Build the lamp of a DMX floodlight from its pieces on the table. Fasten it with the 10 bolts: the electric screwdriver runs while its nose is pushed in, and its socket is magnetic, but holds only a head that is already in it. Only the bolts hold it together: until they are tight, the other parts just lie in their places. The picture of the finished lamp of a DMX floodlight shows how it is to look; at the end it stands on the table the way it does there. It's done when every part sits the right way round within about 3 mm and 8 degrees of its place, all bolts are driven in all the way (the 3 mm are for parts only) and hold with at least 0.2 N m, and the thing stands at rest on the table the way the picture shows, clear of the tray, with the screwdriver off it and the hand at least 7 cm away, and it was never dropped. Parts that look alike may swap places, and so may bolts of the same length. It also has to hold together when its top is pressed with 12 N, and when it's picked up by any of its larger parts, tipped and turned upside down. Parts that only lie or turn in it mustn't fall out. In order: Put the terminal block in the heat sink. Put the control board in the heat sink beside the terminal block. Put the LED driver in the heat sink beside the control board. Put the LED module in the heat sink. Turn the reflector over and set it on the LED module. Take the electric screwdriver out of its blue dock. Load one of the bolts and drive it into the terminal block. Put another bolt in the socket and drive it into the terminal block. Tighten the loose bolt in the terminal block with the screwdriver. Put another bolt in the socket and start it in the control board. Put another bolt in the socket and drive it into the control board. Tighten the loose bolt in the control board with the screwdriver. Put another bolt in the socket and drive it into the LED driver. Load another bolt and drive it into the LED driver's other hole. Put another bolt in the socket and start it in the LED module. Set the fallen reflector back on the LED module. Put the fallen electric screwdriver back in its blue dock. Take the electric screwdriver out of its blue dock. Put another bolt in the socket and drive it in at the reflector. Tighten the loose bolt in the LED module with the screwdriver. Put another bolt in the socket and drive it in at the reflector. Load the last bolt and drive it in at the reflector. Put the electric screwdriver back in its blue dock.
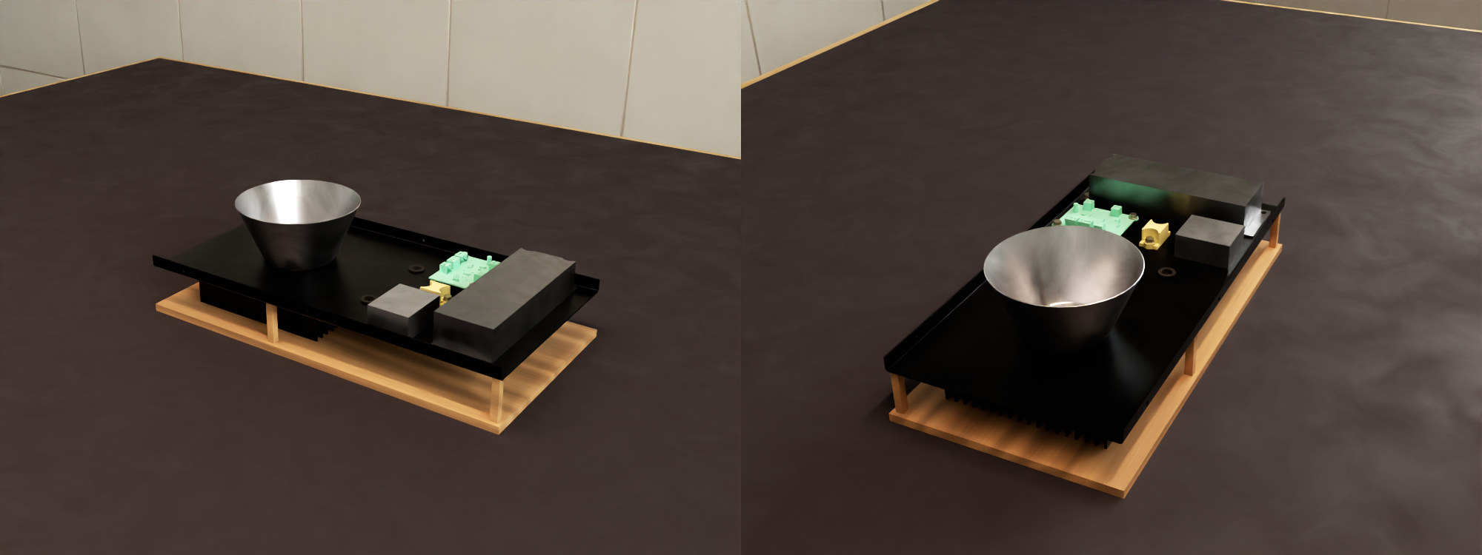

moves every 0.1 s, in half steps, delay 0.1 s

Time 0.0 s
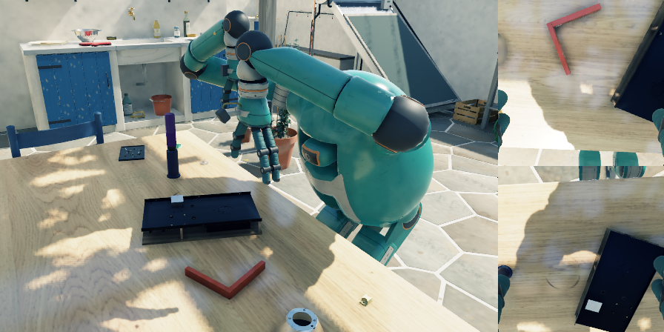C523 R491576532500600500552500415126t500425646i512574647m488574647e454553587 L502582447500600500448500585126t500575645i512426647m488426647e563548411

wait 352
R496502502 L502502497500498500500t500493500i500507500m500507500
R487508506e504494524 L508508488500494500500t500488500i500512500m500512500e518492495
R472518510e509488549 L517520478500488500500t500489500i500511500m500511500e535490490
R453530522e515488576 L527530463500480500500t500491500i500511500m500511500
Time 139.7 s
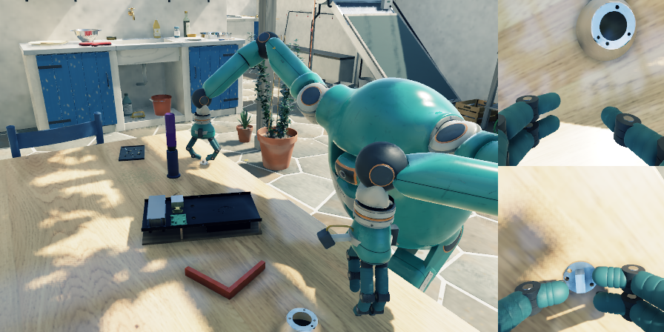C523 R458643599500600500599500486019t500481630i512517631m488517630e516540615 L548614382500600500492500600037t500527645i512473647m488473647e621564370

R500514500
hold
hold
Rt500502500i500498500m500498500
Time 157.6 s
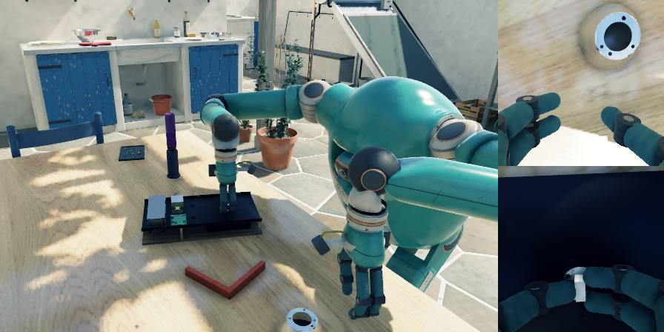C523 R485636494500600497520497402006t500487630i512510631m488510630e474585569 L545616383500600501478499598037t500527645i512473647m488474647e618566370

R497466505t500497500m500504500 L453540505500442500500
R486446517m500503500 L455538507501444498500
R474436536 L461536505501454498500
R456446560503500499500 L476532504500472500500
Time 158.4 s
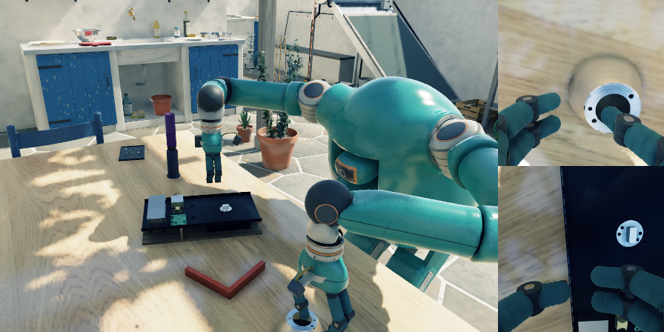C523 R474621508500600498520498402016t500483629i512516631m488516631e479573586 L531630384501600502430499572037t500527645i512473647m488474647e604576370

R439482587
R439484587503500499500
R439484587
R442484582
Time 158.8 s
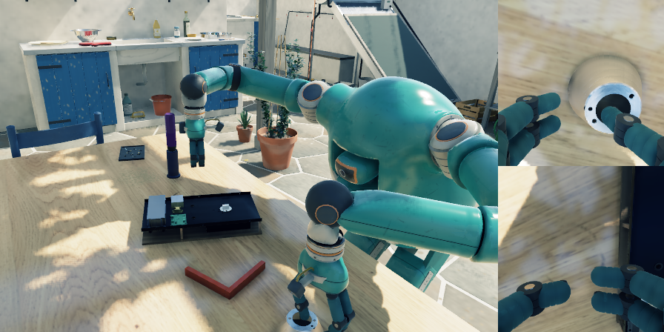C523 R459617529501600499520499402016t500483629i512516631m488516631e487564599 L531630384500600502431499572037t500527645i512473647m488474647e605576370

R451486571502500501500
R466490549
R479494532
hold
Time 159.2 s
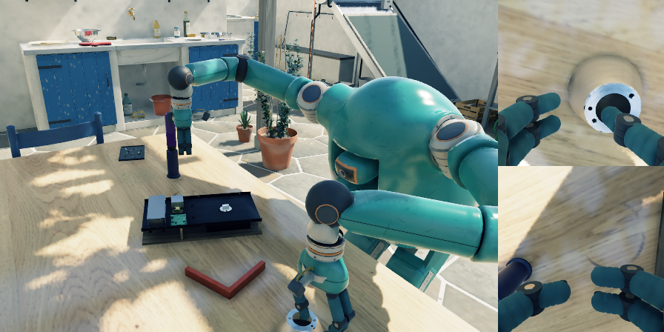C523 R449614544501600500520499402016t500483629i512516631m488516631e493558604 L531630384500600502431499572037t500527645i512473647m488474647e605576370

R498500503
hold
hold
hold
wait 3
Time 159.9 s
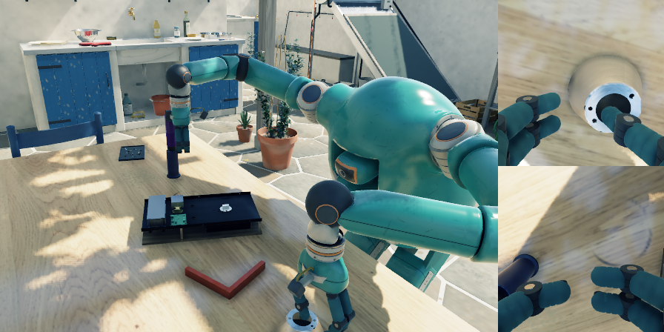C523 R448614545500600500520500402016t500483629i512516631m488516631e493558605 L531630384500600502431499572037t500527645i512473647m488474647e605576370

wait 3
L500506500
L502512501
L502520501
L500526500e501502498
L499524502
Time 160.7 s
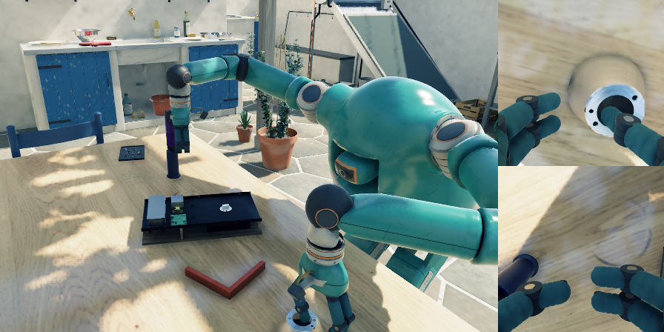C523 R448614545500600500520500402016t500483629i512516631m488516631e493558605 L532632384501600502431499572037t500527645i512473647m488474647e605577370

L500516500
L500506500
hold
L500502500
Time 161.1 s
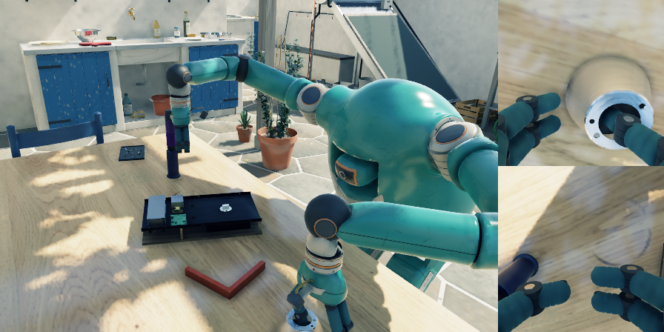C523 R448614545500600500520500402016t500483629i512516631m488516631e493559605 L531636384500600502431499572037t500527645i512473647m488474647e605578370

Lt500498500i500503500m500502500
R500500500 Lt500495500i500506500m500505500
hold
Lt500495500i500506500m500505500
Lt500495500i500506500m500505500
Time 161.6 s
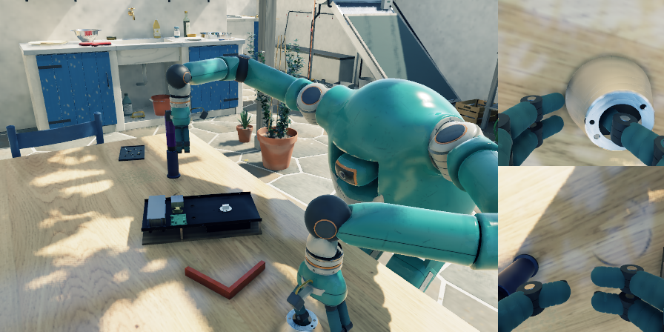C523 R448614545500600500520500402016t500483629i512516631m488516631e493559605 L532636384500600502431499572029t500523645i512478647m488477647e605578370

Lt500495500i500506500m500505500
Lt500495500i500506500m500505500
Lt500495500i500506500m500505500
Lt500495500i500506500m500505500
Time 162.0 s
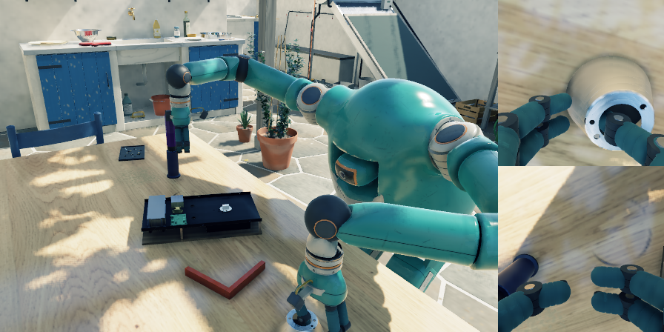C523 R448614545500600500520500402016t500483629i512516631m488516631e493559605 L532636384500600502431499572019t500518645i512483647m488482647e605578370

Lt500495500i500506500m500505500
Lt500495500i500506499m500505500
Lt500501500i500501499m500505500
Lt500499500i500503499m500501500
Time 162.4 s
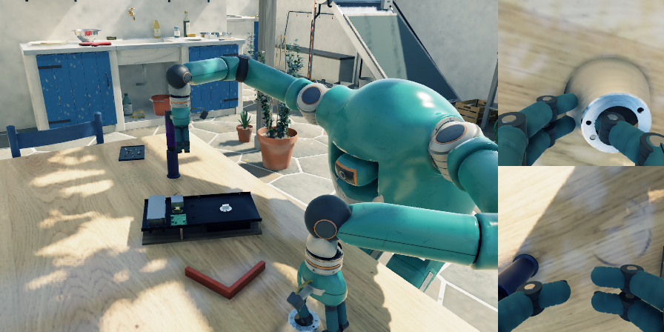C523 R448614545500600500520500402016t500483629i512516631m488516631e493559605 L532636384500600502431499572007t500513646i512489648m488488647e605578370

L500498500t500495498i500504499m500502499
L500494500t500491496i500506498m500503498
L500490500t500492497
L500490500i500505498m500504498
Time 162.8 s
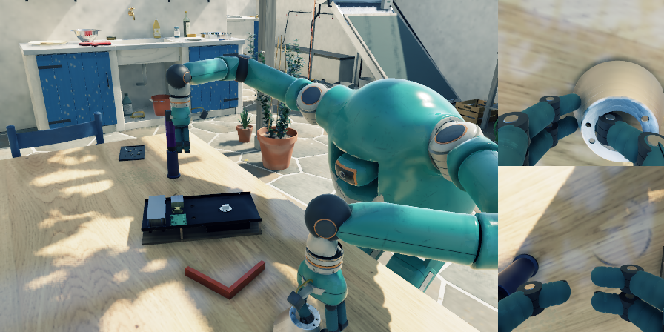C523 R448614545500600500520500402016t500483629i512516631m488516631e493559605 L532636384500600502431499572001t500509644i512493646m488491646e605577370

L500490500m500503499
L500490500
hold
hold
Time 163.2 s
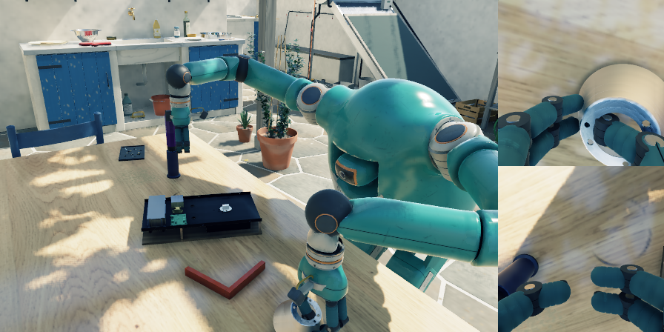C523 R448614545500600500520500402016t500483629i512516631m488516631e493559605 L532634384500600501431499572000t500508644i512494646m488492645e605577370

hold
hold
hold
hold
hold
hold
hold
hold
hold
hold
hold
hold
hold
Li500503499
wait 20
Lt500496499
hold
Lm500502500
Li500504499
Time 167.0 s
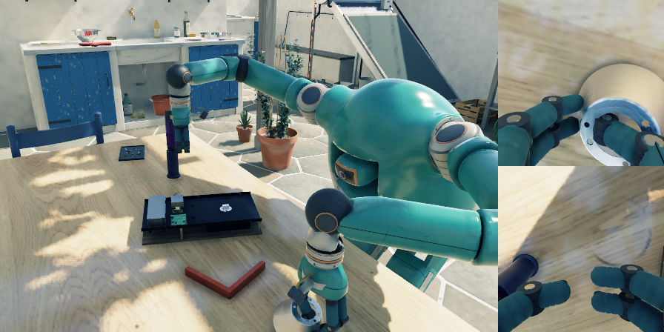C523 R448614545500600500520500402016t500483629i512516631m488516631e493559605 L532633384500600502431499572000t500507644i512494646m488492645e605577370

Lm500503499
Lt500496498
R502498497498500499500t500495500i500505500m500506500 L500496500
R506494487495502497500t500487500i500514500m500514500e498494496 L500486500
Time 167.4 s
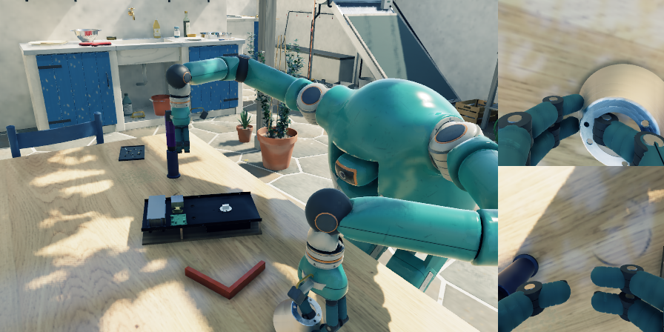C523 R448614545500600500520500402016t500483629i512516631m488516631e493559605 L532633384500600502431499572000t500507644i512494646m488492646e605577370

R509490472487502491500t500482504i500521508m500521508 L500470500503502502500
R515482452477502485500t500481512i500521514m500521514 L497448505506506509500
R522476433468504479500t500473515i500522513m500522513 L488436514512512518500
R528470420460506477500t500472511i500526508m500526508 L476436532520520528500
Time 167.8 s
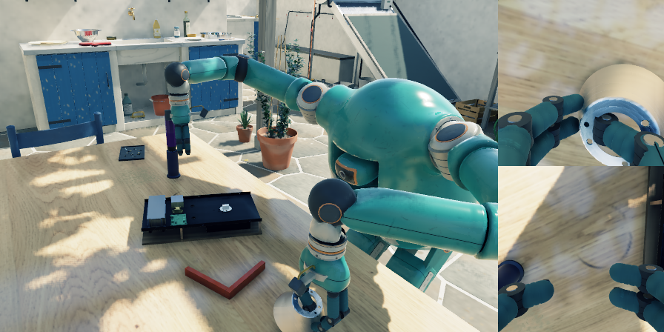C523 R450612539507599491518490402052t500466634i512536639m488535638e492559604 L531627385498600504432496573000t500507644i512494646m488492646e606574369

R533470416458506473500t500477505i500524503m500524503 L464446548525526538500
R535470413456504472500t500484501i500517501m500518501 L456452557526530544500
R535468410456504472500m500509500 L451456561525528545500i500504498
R533468409456506472500i500503500 L450458563523526549500
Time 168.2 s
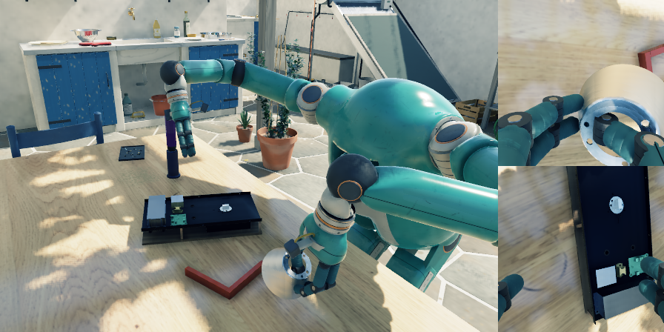C523 R458605521525589462509459409111t500436646i512564647m488564647e490562601 L524615394475594522451468581000t500507644i512495646m488492646e611572369

R533470409458506470500 L450460563522526550500
R535472410458504470500 L450460563521524552500
R535472410458504470500e483538482 L448462564518522553500
R535472410458504470500 L450462563514520555500
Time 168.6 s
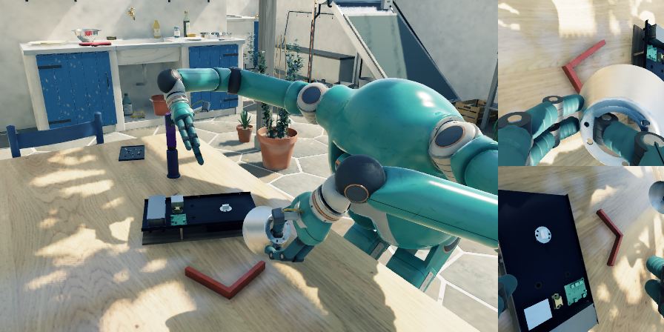C523 R466598501540566436494433426118t500432646i512567647m488567646e486569598 L512605408450575543483443580000t500507644i512495646m488492646e613577369

R536472409458502470500e481570471 L452460562513518556500
R536470409458502470500e482602457 L451460561513516556500
R534472408459502468500e487624444 L451462561513514556500
R533474409460502469500e494630429 L454466556511510553500
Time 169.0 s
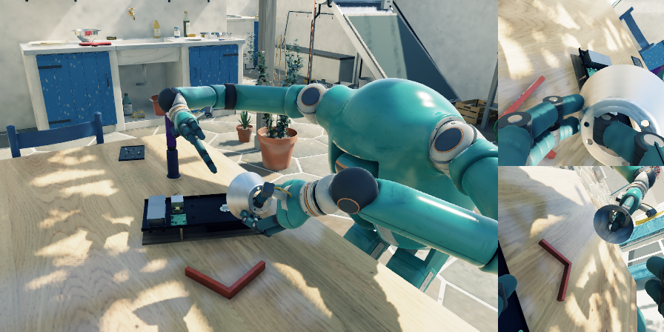C523 R473591484549538422478418447118t500432646i512567647m488567646e482584591 L502597420433550555515436575000t500507644i512495646m488492646e611588370

R537478410464502474500 L463474550509506544500
R539480415475502484500 L474478536507502533500
R537488429487500491500 L483488522504502519500
R528496449493500496500 L493494510501500510500
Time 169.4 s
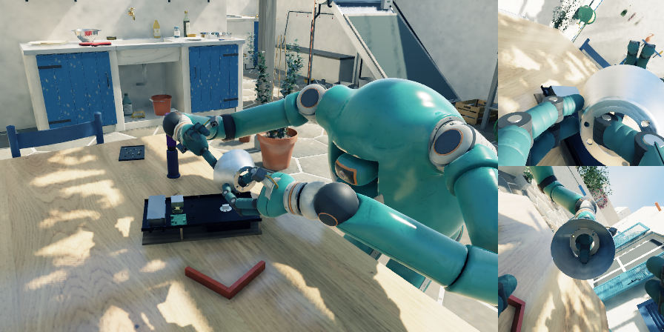C523 R481585462553503415459413471118t500432646i512567647m488567646e481605576 L492589432424518563543442569000t500507644i512495646m488492646e604601374

R517502470 L498498503501500503500
R508502488
R502500497
hold
